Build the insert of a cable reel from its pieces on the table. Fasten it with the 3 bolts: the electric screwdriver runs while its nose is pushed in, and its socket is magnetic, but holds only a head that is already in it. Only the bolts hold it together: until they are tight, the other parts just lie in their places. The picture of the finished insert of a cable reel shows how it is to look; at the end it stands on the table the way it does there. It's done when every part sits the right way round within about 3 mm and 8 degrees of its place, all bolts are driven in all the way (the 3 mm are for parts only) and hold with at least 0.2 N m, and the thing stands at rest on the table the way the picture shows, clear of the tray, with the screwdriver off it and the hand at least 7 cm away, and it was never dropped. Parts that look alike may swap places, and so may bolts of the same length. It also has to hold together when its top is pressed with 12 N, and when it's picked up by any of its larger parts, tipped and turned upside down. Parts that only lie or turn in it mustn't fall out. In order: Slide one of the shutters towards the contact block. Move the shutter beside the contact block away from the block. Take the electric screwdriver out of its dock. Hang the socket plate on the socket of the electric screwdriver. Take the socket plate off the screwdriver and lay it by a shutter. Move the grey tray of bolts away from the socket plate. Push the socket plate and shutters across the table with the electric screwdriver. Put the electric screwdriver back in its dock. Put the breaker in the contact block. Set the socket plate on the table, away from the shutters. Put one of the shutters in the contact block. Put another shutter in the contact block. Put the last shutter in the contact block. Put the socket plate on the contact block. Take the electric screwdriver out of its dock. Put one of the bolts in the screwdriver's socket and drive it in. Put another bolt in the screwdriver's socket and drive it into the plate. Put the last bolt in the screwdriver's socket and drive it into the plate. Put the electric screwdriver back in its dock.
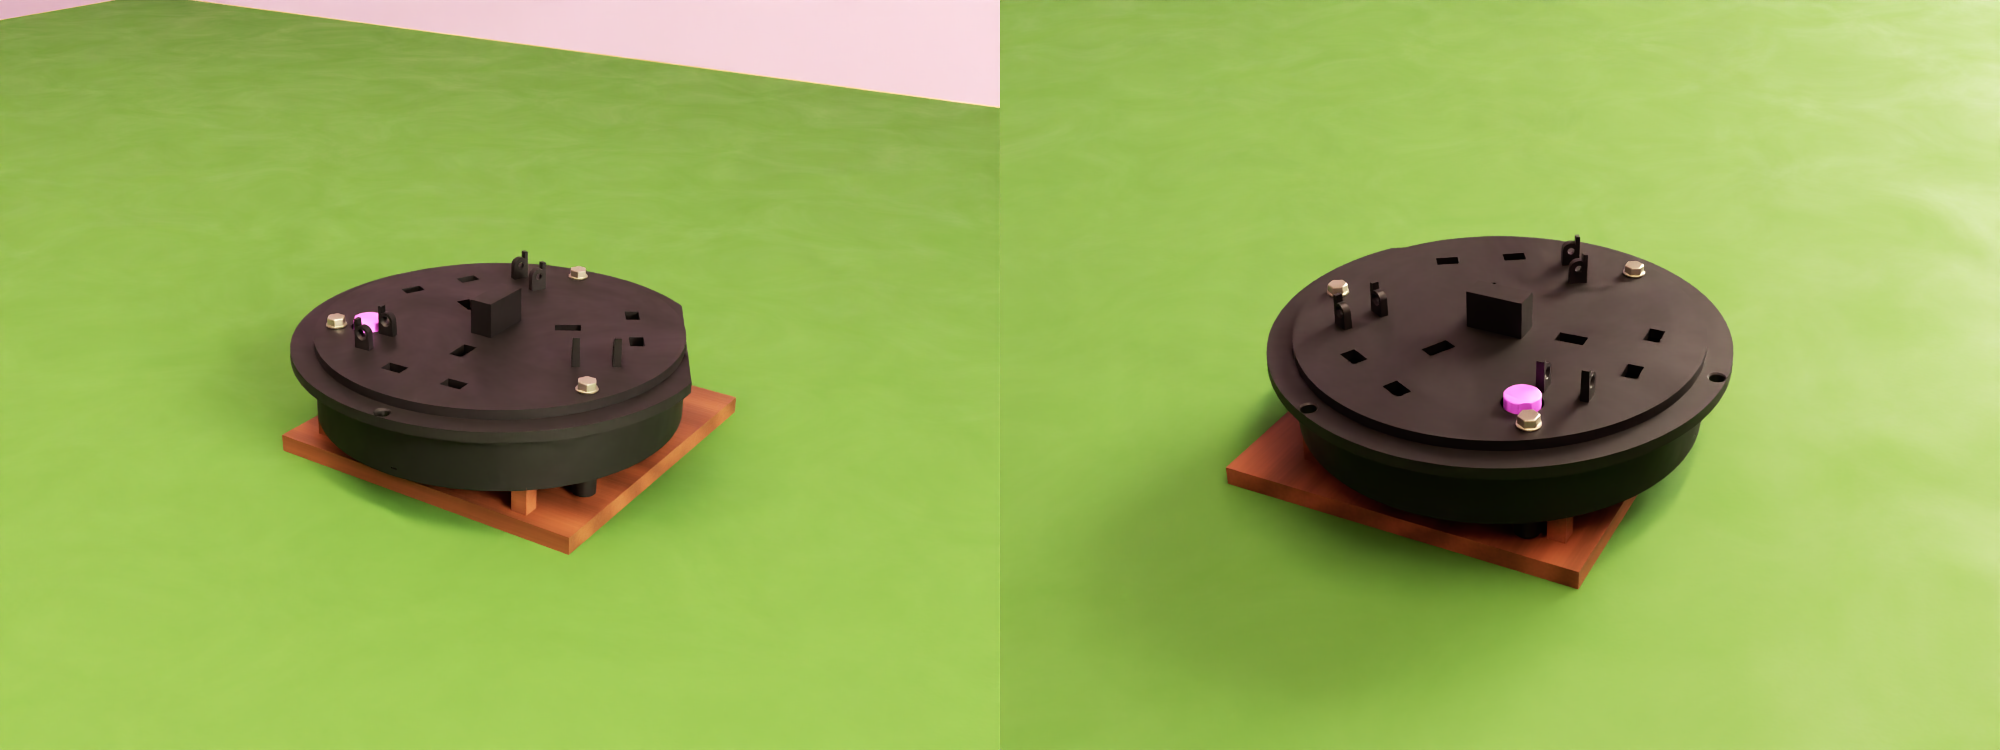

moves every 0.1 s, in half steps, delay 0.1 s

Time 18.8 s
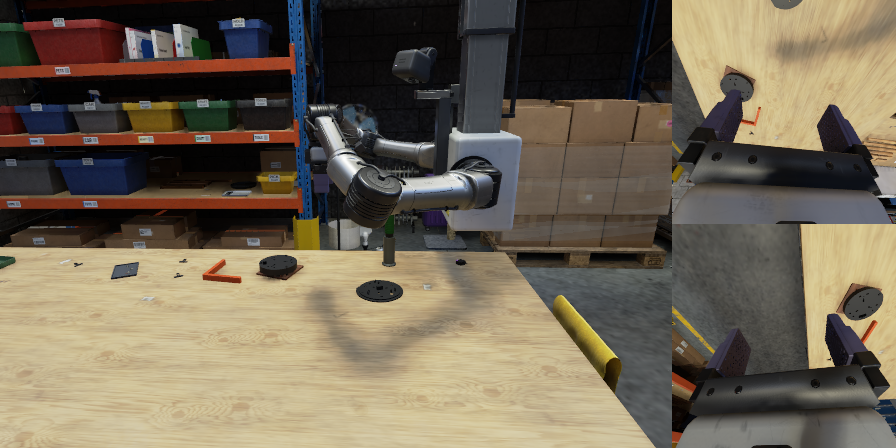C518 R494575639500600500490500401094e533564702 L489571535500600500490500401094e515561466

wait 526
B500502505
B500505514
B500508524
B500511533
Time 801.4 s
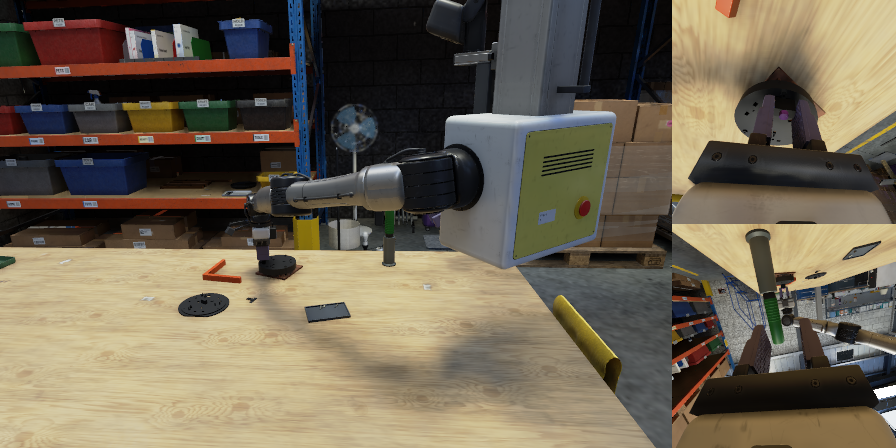C518 R575611582410542493508500400038e691555584 L436638578499600500488500599025e469569507

L509506498
L505506495
L500506494
L498506493498502499500
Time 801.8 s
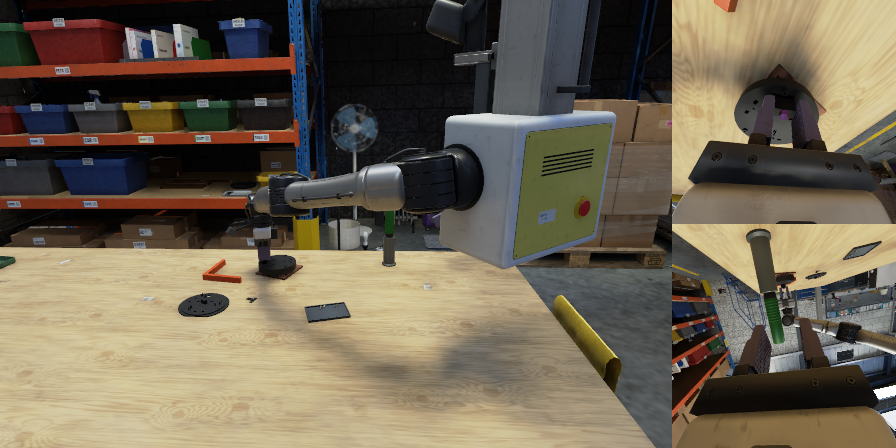C518 R576611582410542493508500400038e691555584 L437638578500600501488499599025e468569506

L498506493498504499500
L498506493498500499500
L496506493498494501500
L498508493499492502500
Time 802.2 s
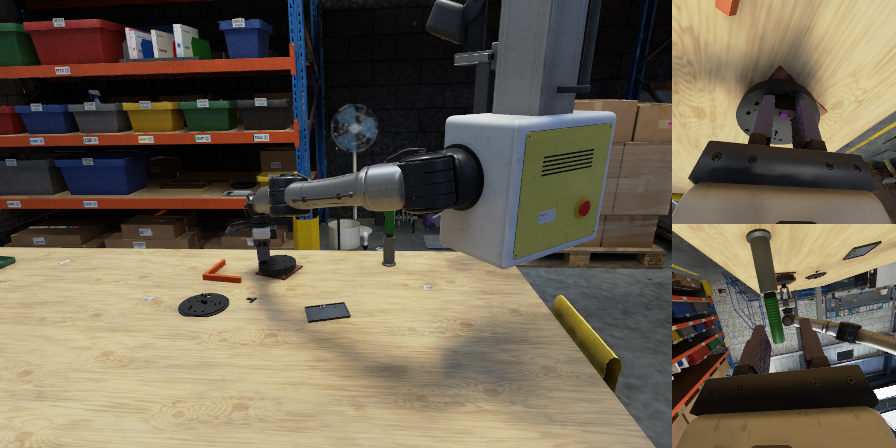C518 R576611582410542493508500400038e691555584 L436638578500600500487500599025e468569506

L499506496500498500500
L499506496498504499500
L501506498498508499500
L501508498498504501500
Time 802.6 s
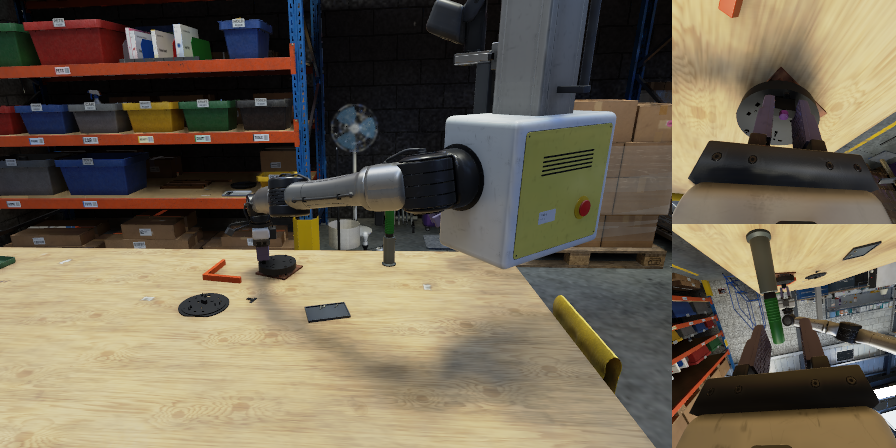C518 R576611582410542493508500400038e691555584 L436638578500600500489500599025e468569506

L502506499499496502500
L502506499500492500500
L504506499
L504506501498502499500
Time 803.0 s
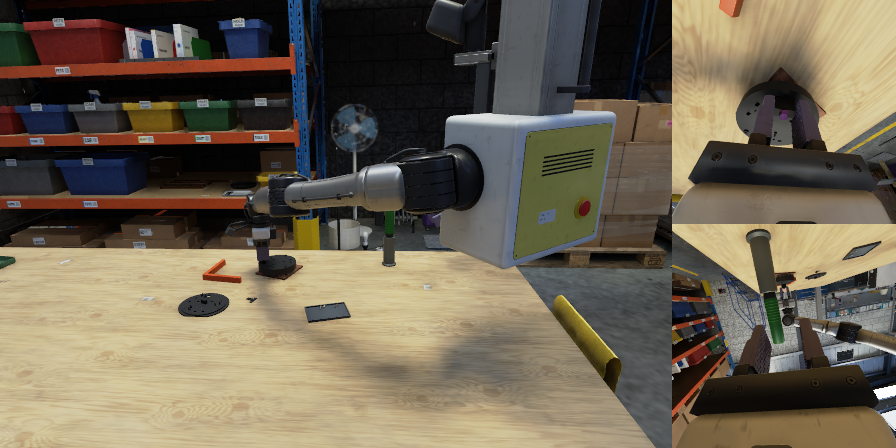C518 R576611582410542493508500400038e691555584 L436638578500600500486500599025e468569506

L504506501500508500500
L506506500500506500500
L505506497500498500500
L503506495498494499500
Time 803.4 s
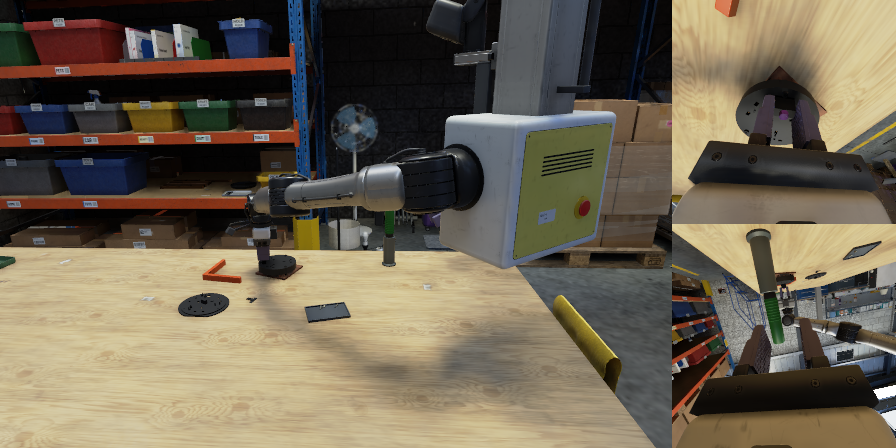C518 R575611582410542493508500400038e691555584 L437638578499600500488500599025e468569506

L502508494498494499500
L502506494498500499500
L502506494498506499500
L500508494500506500500
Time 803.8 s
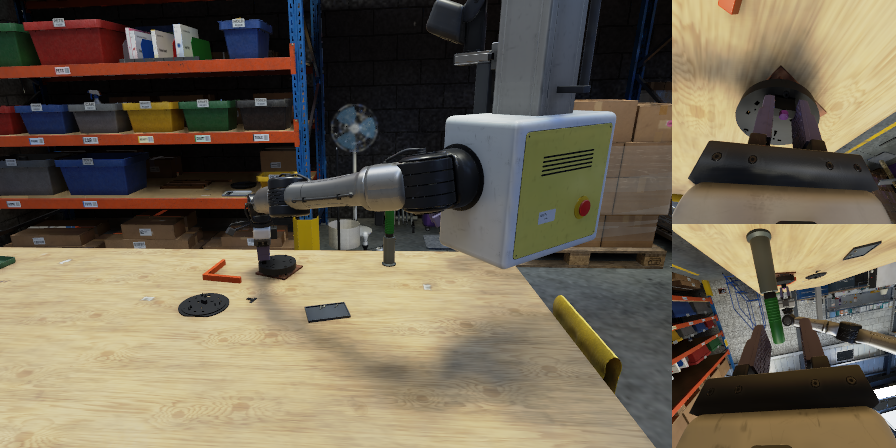C518 R576611582410542493508500400038e691555584 L437638578499600500488500599025e468569505

L497508495500500500500
L497506495498494499500
L499506496498494499500
L499506498
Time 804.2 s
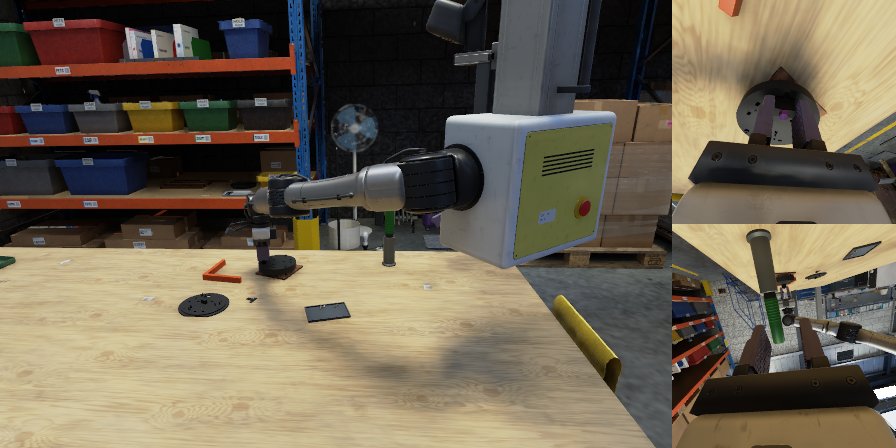C518 R576611582410542493508500400038e691555584 L436638577500600500486500599025e468569505

L498506499499504502500
L498506499499508502500
L502506501500504500500
L502502501500498500500
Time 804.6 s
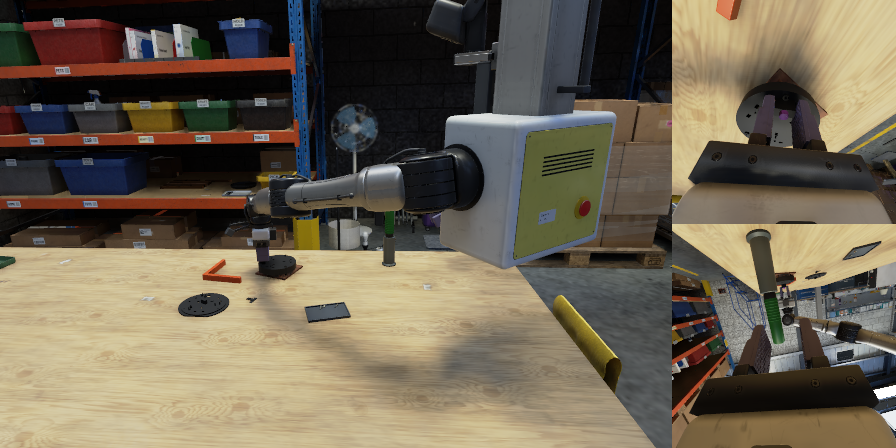C518 R576611582410542493508500400038e691555584 L436639577499600500489500599025e469570506

L500502500
L500504500
L500506500
L500506500
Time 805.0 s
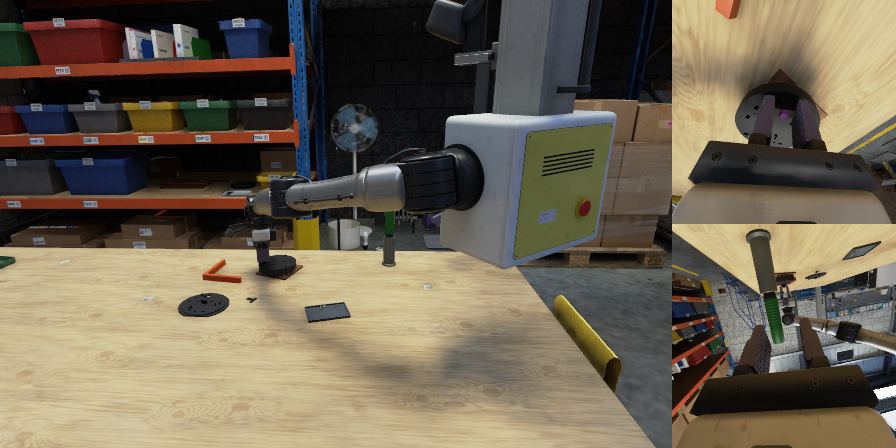C518 R576611582410542493508500400038e691555584 L436640578499600500488500599025e469570506

L500506500
L500506500498500501500
L500506500
L501506498
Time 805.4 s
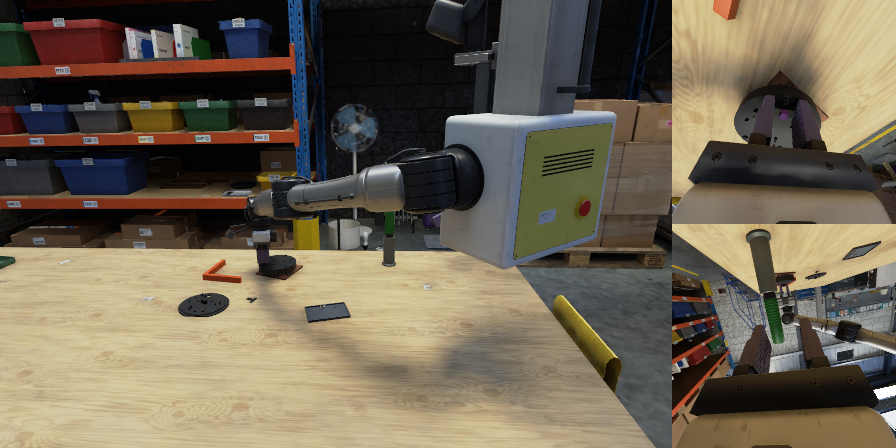C518 R576611582410542493508500400038e691555584 L436641578499600499488501599025e470571507

L501506498
L498506499
L500506500
L500506500
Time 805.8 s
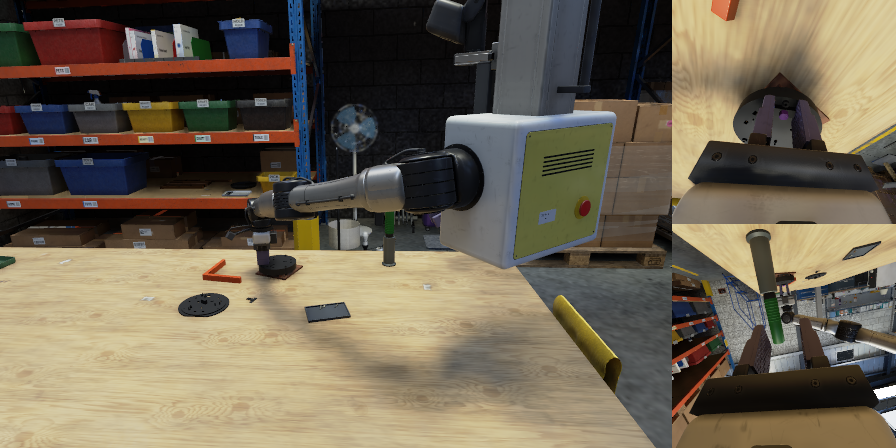C518 R576611582410543493508500400038e691555584 L436642577499600499488501599025e471572508

L498506499
L498508499
L501508498
hold
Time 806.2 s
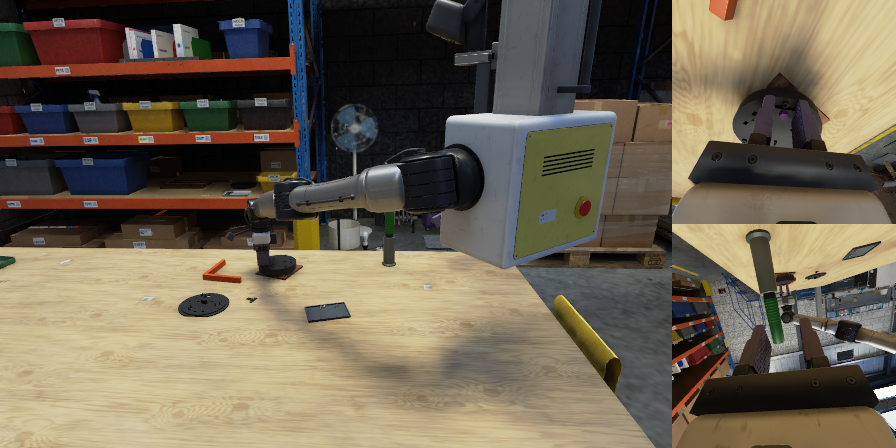C518 R576611582410542493508500400038e691555584 L436642577499600499488501599025e471572508

L501506498
L501506498500500500500
hold
L500500500
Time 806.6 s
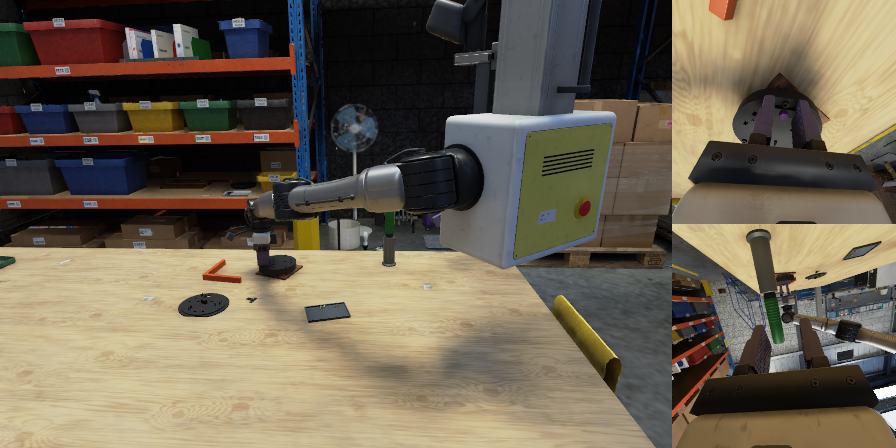C518 R576611582410542493508500400038e691555584 L436643577500600500488500599025e471572507

hold
hold
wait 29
L500500500500500500514
L500500500500500500508
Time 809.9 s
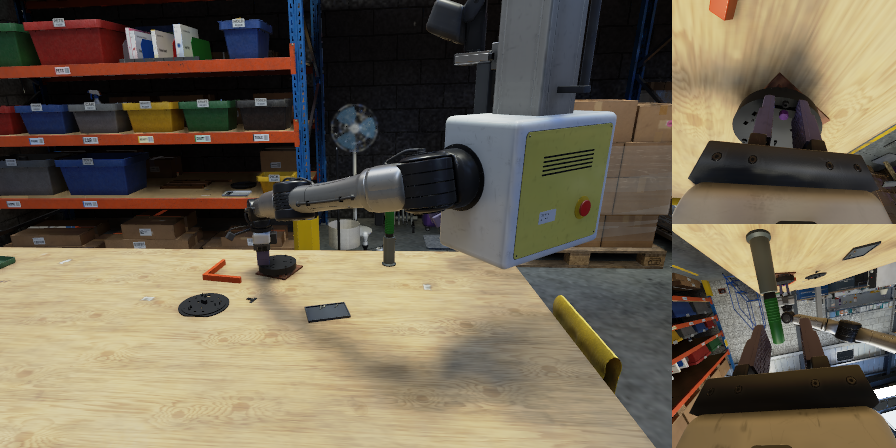C518 R576611582410542493508500400038e691555584 L436642577499600499488500599025e471572507

hold
hold
hold
L500498500
L500490500
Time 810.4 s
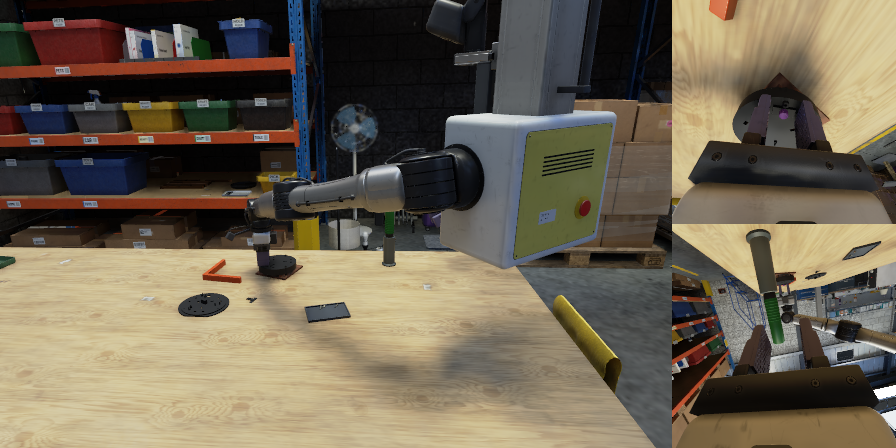C518 R576611582410542493508500400038e691555584 L436642577499600499488500599033e471572507

L500480500
L496474493500502500487
L490472485500506500500
L479474470500512500500
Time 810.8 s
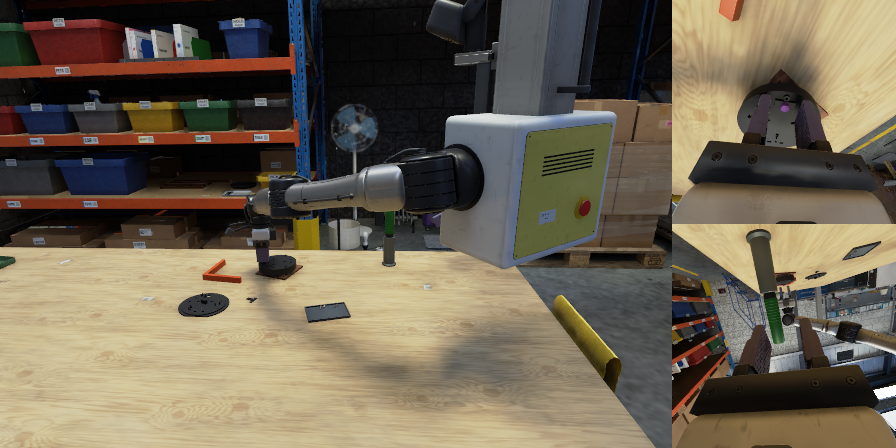C518 R576611582410542493508500400038e691555584 L435637576499600499490501600029e467569504

L471482453501516498500
L463492436501522498500
L454498425500528500500
L449504420500530500500e461490429
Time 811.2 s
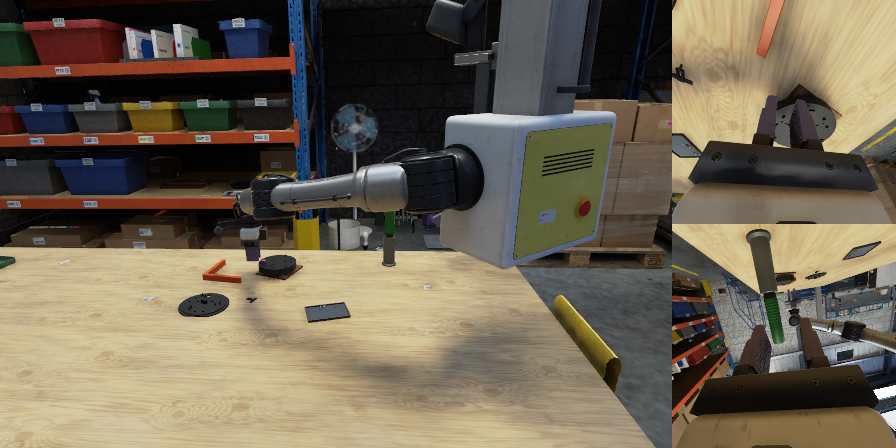C518 R576611582410542493508500400038e691555584 L427635564499600500506500600020e458567491

L447506420501530498500
L449506420501530498500
L449506420500530500500
L449506418500530500500
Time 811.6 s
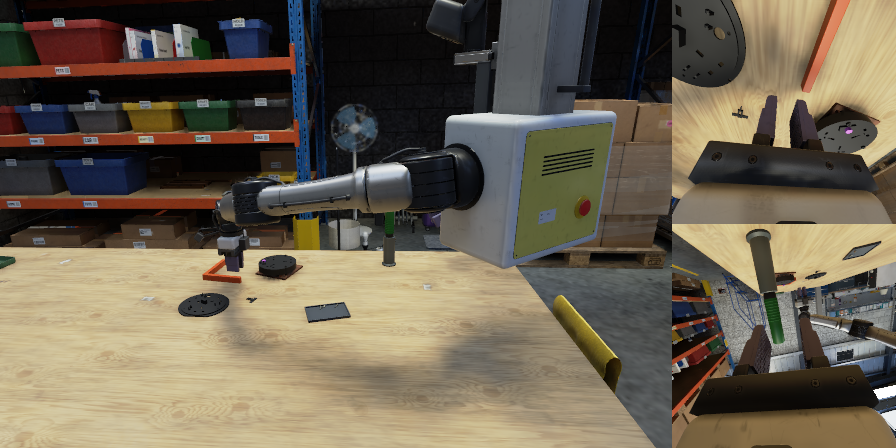C518 R576611582410542493508500400038e691555584 L416636546500600500528500596020e451566476

L451506421500530500500
L452506423498530499500
L456510426499528498500e489496456
L463514438501522498500
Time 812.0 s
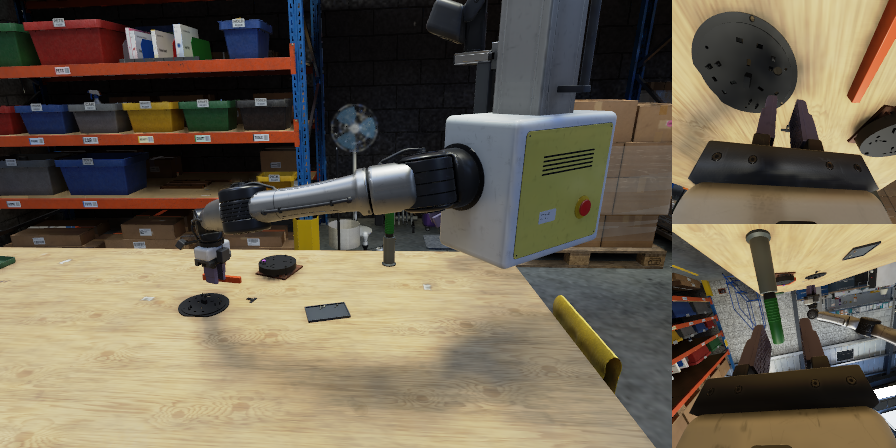C518 R576611582410542493508500400038e691555584 L406638530500600500549500587020e448565465

L473514453500516500500
L483516471500510500500
L492516485500506500500
L497510495
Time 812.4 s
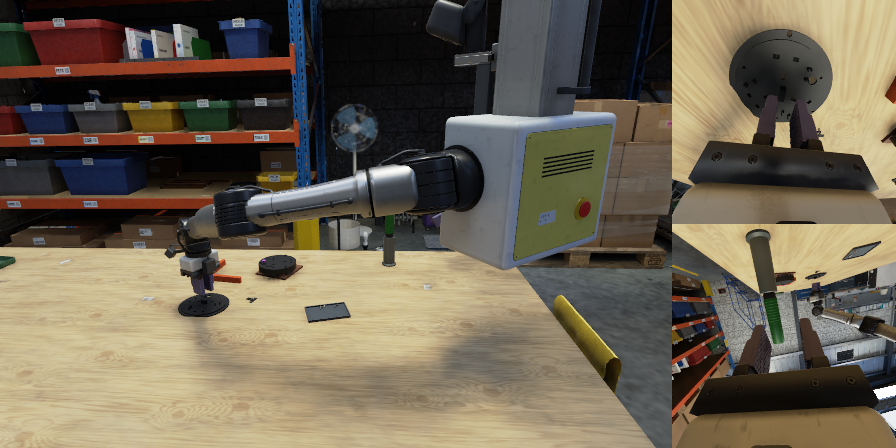C518 R576611582410542493508500400038e691555584 L402641523501600500556500583020e448567461

hold
L500502500
hold
hold
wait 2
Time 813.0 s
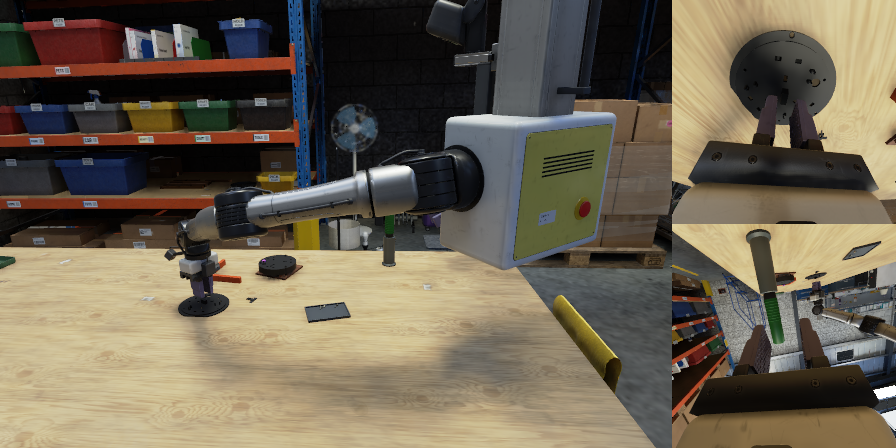C518 R576611582410542493508500400038e691555584 L402642523500600500556500583020e448567461

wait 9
L500504500
L498510499
L498518501
L499524502
L501524502
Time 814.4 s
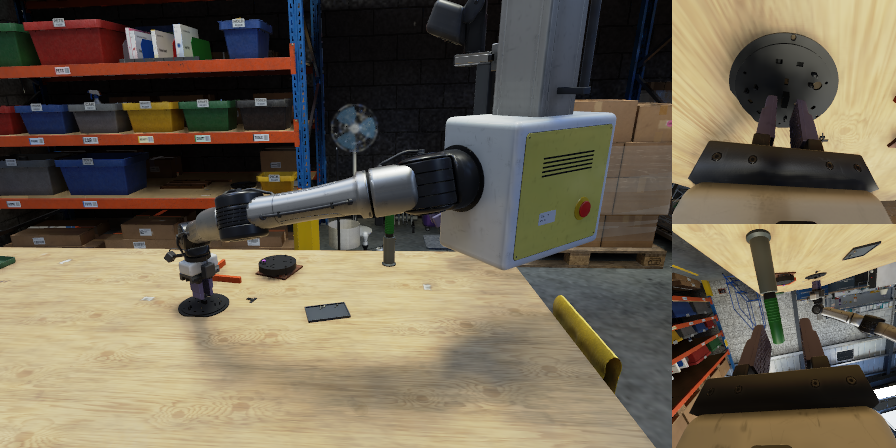C518 R576611582410542493508500400038e691555584 L401644522501600500556500583020e448569463

L499522502
L498518499
L498512499
hold
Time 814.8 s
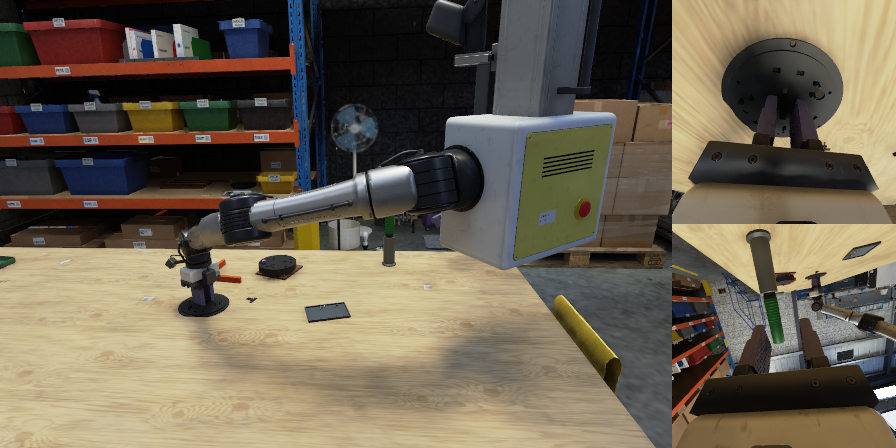C518 R576611582410543493508500400038e691555584 L401649523500600500556500583020e449571465

hold
L500500500500500500480
hold
hold
hold
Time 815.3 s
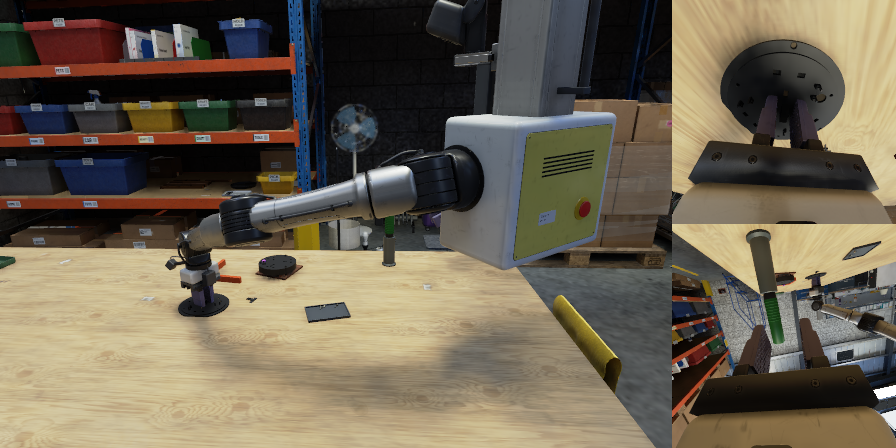C518 R576611582410542493508500400038e691555584 L401649523500600500556500583017e449571465

hold
hold
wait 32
L500498500
L500494500
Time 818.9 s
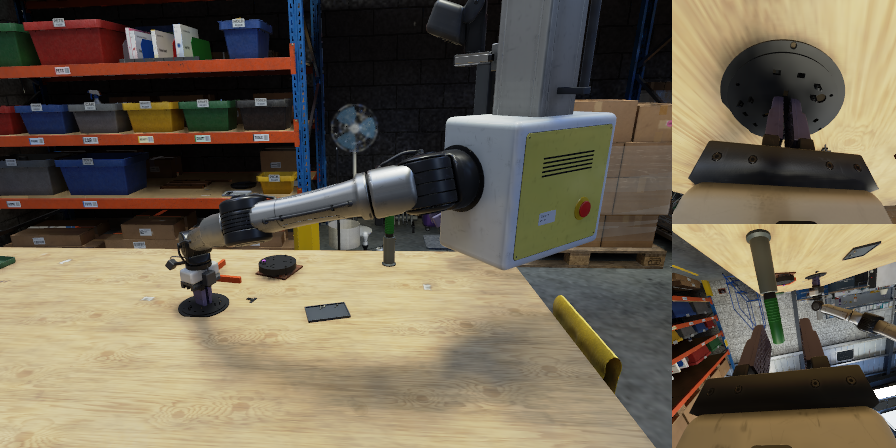C518 R576611582410542493508500400038e691555584 L401649523500600500556500583007e449571465

L500486500
L502476501
L502464501
L507454504
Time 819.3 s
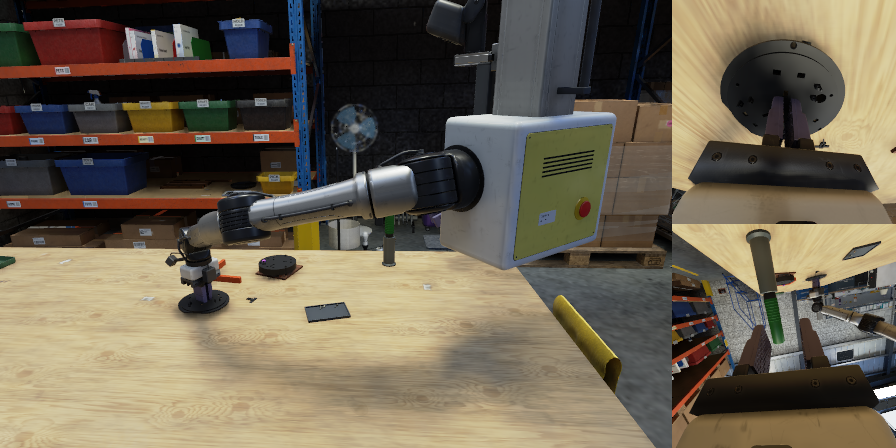C518 R576611582410542493508500400038e691555584 L402644523500600500556500583007e448569462

L524448513e493466481
L542448522
L560456533500502500500
L573468543
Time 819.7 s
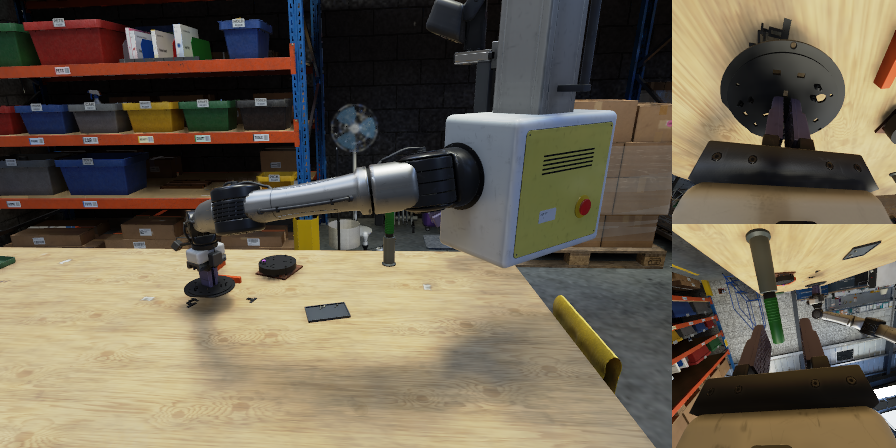C518 R576611582410542493508500400038e691555584 L410634527500600500557500582007e447562459

L582472549500502500500
L587480552e501486519
L589484555501502498500
L589488555501504498500
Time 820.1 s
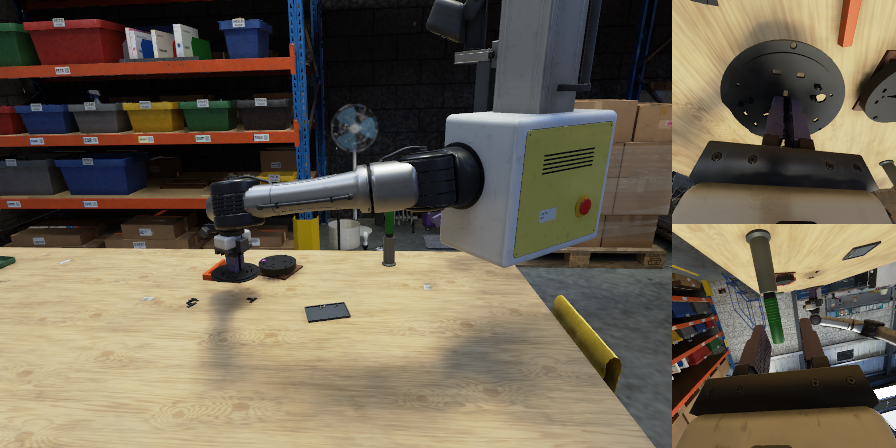C518 R576611582410542493508500400038e691555584 L428629538500600500558500582007e447560462

L593494554
L596498553500502500500e507500543
L596504553
L591504553500502500500
